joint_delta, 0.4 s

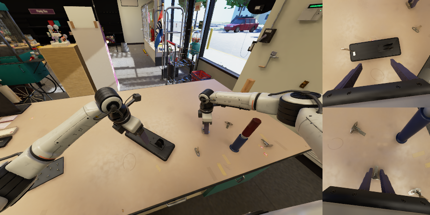R joints 82 46 -105 69 -96 79 -35, 509 -413 16, -11 -21 -97, -87 49 0, 27. L joints 60 17 -58 99 -123 100 19, 480 14 140, 17 -19 -97, -73 -68 0, 108. Torso joints 353. Base. Head -14 40. Camera 153 -21 572, 75 -19 -64, -25 -97 0

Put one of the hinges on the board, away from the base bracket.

R499503502500503498496473 B500500500
